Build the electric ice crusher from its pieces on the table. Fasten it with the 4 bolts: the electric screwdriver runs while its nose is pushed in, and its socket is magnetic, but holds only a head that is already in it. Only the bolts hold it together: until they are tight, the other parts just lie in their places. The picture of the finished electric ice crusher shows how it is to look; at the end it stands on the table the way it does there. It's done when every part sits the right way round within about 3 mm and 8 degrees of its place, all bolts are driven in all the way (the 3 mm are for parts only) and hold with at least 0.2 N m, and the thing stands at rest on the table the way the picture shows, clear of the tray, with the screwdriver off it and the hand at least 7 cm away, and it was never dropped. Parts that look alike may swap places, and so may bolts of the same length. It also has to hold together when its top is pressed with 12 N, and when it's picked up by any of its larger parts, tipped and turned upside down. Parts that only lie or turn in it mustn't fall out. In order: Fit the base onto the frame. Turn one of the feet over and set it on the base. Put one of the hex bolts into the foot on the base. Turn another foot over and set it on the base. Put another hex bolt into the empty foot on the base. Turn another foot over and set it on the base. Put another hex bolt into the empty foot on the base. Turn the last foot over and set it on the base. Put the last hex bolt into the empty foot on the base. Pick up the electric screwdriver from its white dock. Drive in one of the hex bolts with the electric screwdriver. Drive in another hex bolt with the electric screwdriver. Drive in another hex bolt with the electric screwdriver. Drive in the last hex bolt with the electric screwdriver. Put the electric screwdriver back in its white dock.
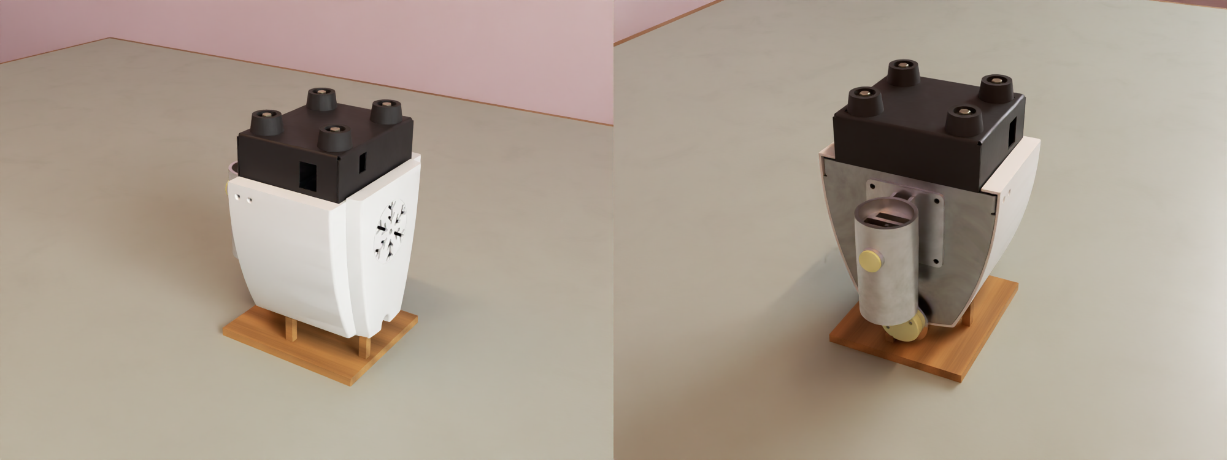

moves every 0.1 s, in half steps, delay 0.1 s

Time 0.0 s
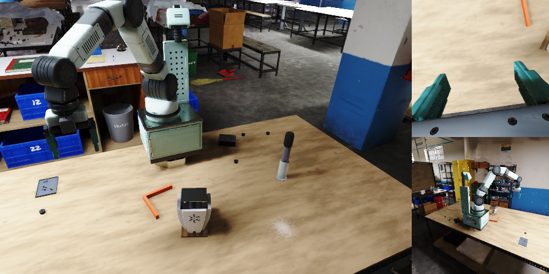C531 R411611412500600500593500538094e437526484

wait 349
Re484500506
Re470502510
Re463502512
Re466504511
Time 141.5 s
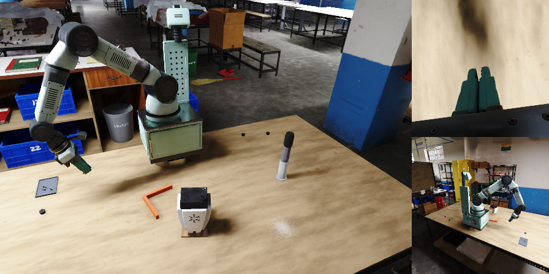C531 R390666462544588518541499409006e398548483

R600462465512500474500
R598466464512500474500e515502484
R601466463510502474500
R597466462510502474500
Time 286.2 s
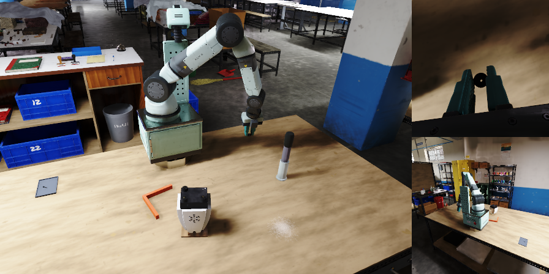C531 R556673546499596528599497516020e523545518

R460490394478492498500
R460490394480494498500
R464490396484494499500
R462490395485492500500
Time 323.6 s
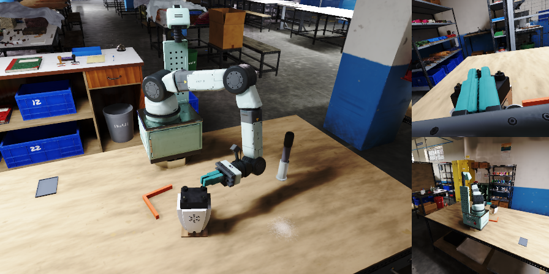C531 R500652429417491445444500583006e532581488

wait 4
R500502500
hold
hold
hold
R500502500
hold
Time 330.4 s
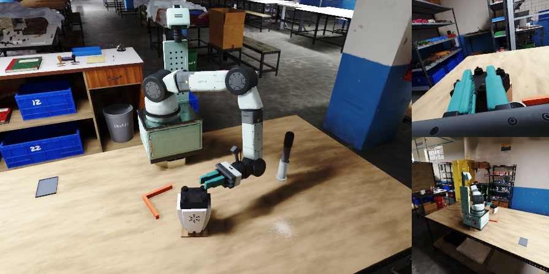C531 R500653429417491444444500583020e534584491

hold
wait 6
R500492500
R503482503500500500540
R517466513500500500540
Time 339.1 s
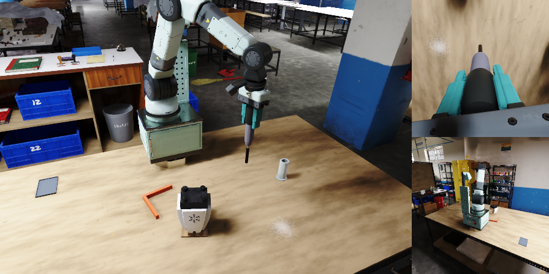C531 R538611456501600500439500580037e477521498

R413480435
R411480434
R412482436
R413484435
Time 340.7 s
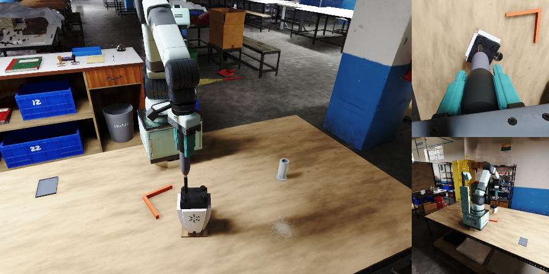C531 R487613418500600500440500580037e459522488

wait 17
R498498499
R495502496
R492506493
R492508493
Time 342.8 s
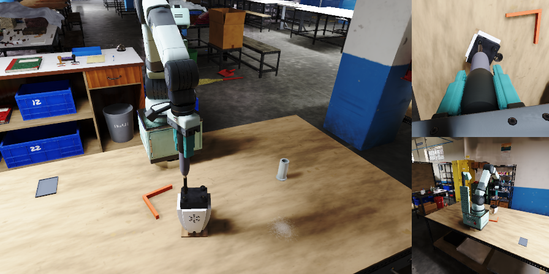C531 R486614417500600500440500580037e459522487

R492508493
R495508496
R496506499
hold
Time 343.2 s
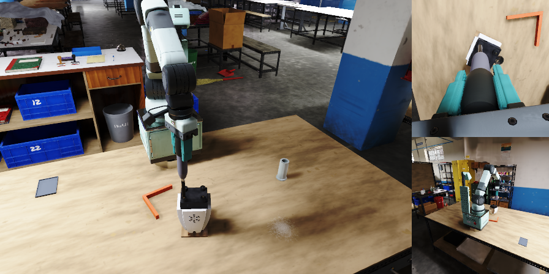C531 R485616416500600500440500580037e459523486

R500500500
hold
R500502500
hold
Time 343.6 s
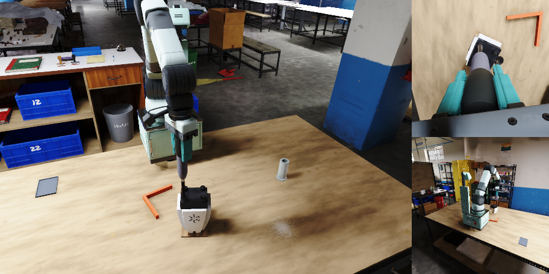C531 R485616416500600500440500580037e459523486

R500500500
R503500503
R505500504
hold
hold
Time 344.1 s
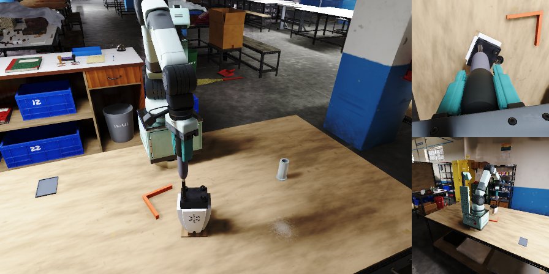C531 R485616417501600500440500580037e459523486

hold
R498498499
hold
hold
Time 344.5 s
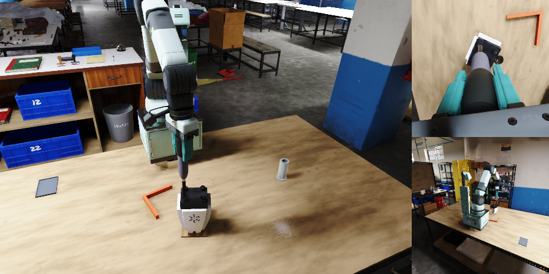C531 R485616417501600500440500580037e459523486

hold
hold
hold
R500500500
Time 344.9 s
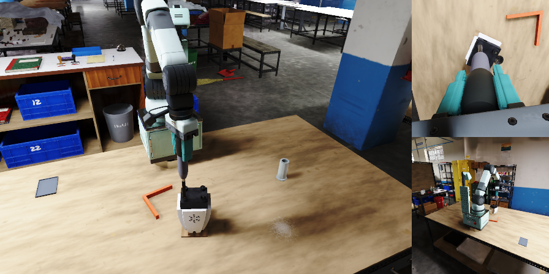C531 R485616417501600500440500580037e459523486

R500504500
R500506500
R500508500
hold
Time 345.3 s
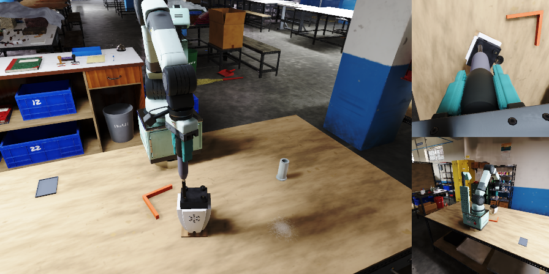C531 R485617417501600500440500580037e459523486

R500506500
R500506500
hold
R500508500
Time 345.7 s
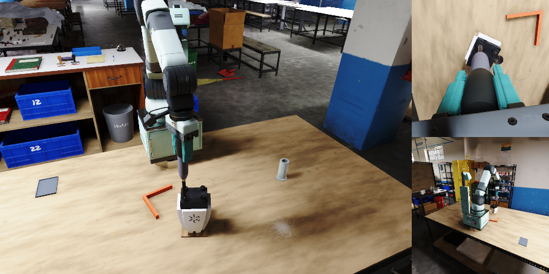C531 R485617417501600501439500580037e459523485

hold
R501506498
hold
hold
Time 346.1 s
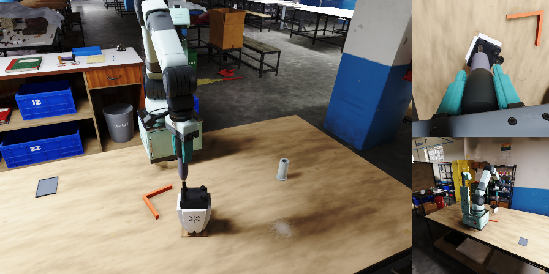C531 R485617417501600500440500580037e459523485

hold
hold
hold
hold
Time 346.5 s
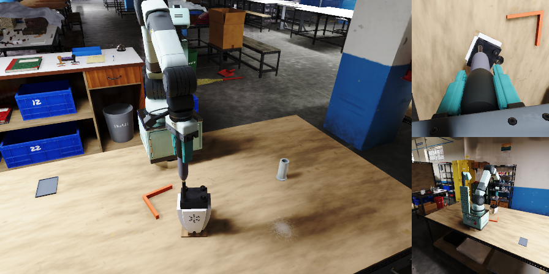C531 R485617417501600500440500580037e459523485

R500506500
hold
R500506500
R500506500
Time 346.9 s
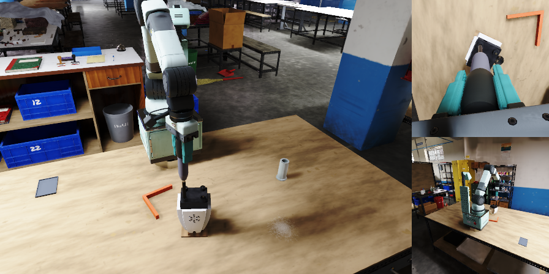C531 R485618417501600500440500580037e459524485

hold
hold
R500508500
hold
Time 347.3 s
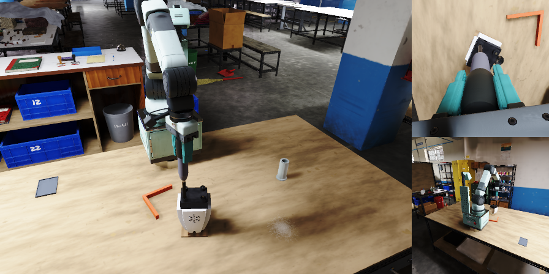C531 R485618417500600501440500580037e459524485

hold
hold
hold
hold
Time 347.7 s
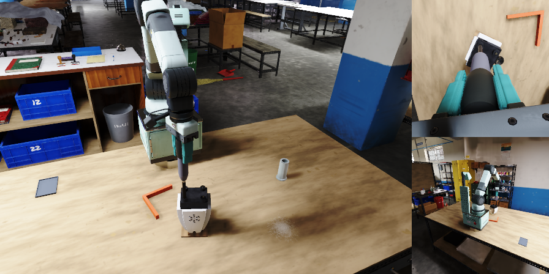C531 R485618417500600501440500580037e459524485

hold
hold
R500508500
hold
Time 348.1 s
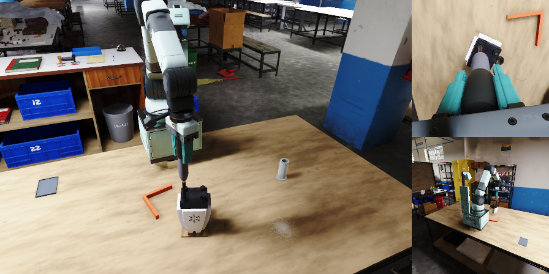C531 R485618417500600500440500580037e459524485

hold
hold
hold
hold
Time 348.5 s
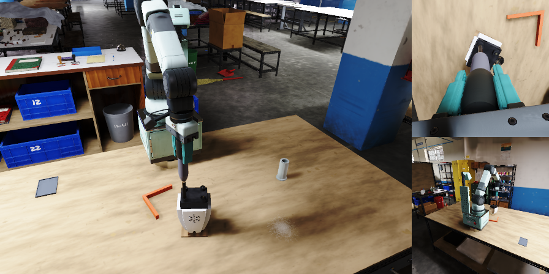C531 R485618417500600501440500580037e459524485

hold
hold
hold
R499508502
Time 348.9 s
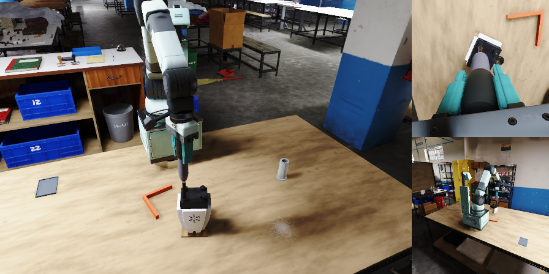C531 R485618417500600501440500580037e459524485

hold
R500506500
hold
hold
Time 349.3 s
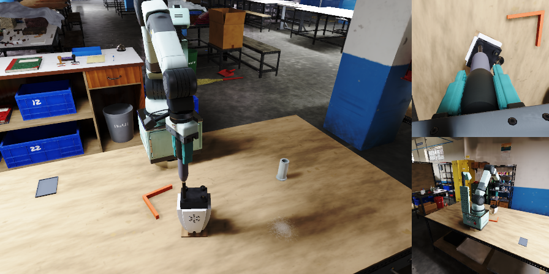C531 R485619417500600500440500580037e459524485

hold
R500508500
hold
hold
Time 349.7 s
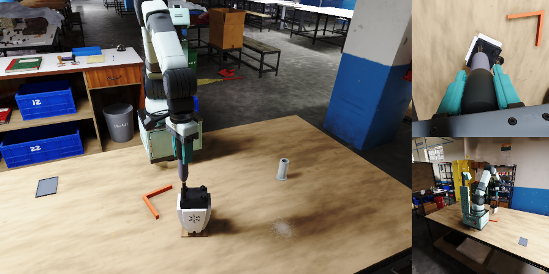C531 R485619417500600501440500580037e459524485

hold
hold
hold
hold
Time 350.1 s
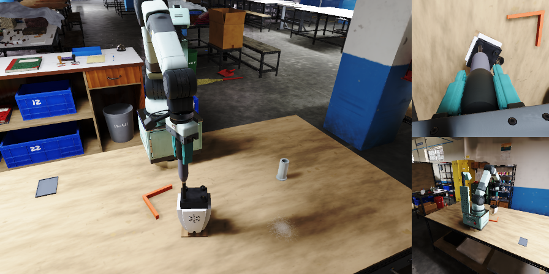C531 R485619417500600501440500580037e459524485

hold
hold
R500508500
hold
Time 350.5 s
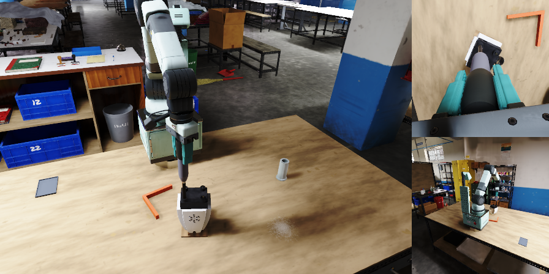C531 R485619417500600501440500580037e459524485

hold
hold
hold
hold
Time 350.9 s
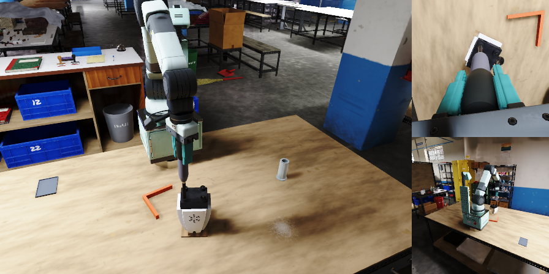C531 R485619417500600501440500580037e459524484

hold
hold
hold
R500508500
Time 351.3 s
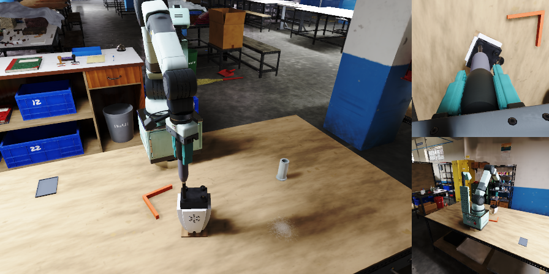C531 R485619417500600501439500580037e459524484

hold
hold
hold
hold
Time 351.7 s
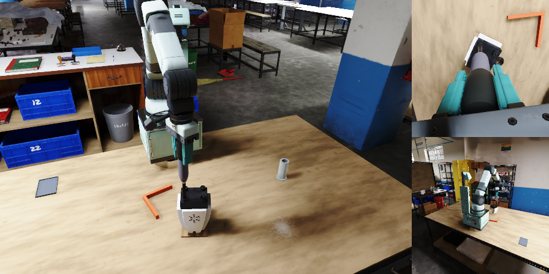C531 R485619417500600501438500579037e459524484

hold
Re485502494
R499504502
R498500501
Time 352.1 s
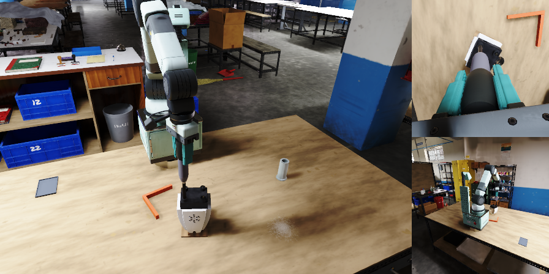C531 R485619417500600500439500580037e458524484

R499492502
R503480503
R510472509
R523468519
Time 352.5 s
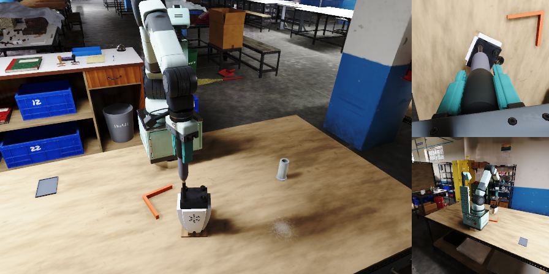C531 R485617417500600500440500580037e457524485

R534480527
R540490533
R540494535
R540498535
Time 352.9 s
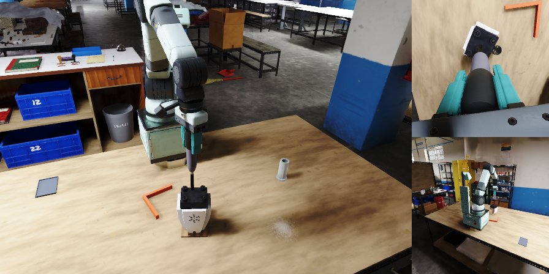C531 R492614423500600500440500580037e459521489

R536500532
R530502526
R525502520
R516502515
